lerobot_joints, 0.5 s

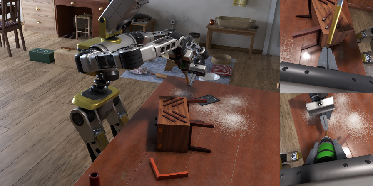R joints 107 14 -89 93 -66 59 -12, 400 126 322, 0 58 -81, 100 0 -1, 37. L joints 75 76 -82 104 -48 65 -75, 400 231 191, 0 -75 -66, -100 0 1, 2. Torso joints 387. Base. Camera 987 -1352 885, -45 79 -41, 86 50 2
{"right_j1.pos": 106.9, "right_j2.pos": 13.9, "right_j3.pos": -89.2, "right_j4.pos": 92.9, "right_j5.pos": -65.9, "right_j6.pos": 59.1, "right_j7.pos": -12.0, "right_grip.pos": 33, "left_j1.pos": 75.1, "left_j2.pos": 75.8, "left_j3.pos": -82.5, "left_j4.pos": 104.1, "left_j5.pos": -48.2, "left_j6.pos": 65.2, "left_j7.pos": -75.0, "left_grip.pos": 1, "t1.pos": 386.9, "forward.pos": 0.0, "left.pos": 0.0, "turn_left.pos": 0.0}

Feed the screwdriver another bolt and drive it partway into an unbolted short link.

{"right_j1.pos": 107.6, "right_j2.pos": 13.8, "right_j3.pos": -88.5, "right_j4.pos": 92.4, "right_j5.pos": -65.2, "right_j6.pos": 60.0, "right_j7.pos": -12.1, "right_grip.pos": 0, "left_j1.pos": 75.6, "left_j2.pos": 75.9, "left_j3.pos": -81.5, "left_j4.pos": 104.2, "left_j5.pos": -48.1, "left_j6.pos": 66.1, "left_j7.pos": -74.1, "left_grip.pos": 0, "t1.pos": 379.9, "forward.pos": 0.0, "left.pos": 0.0, "turn_left.pos": 0.0}
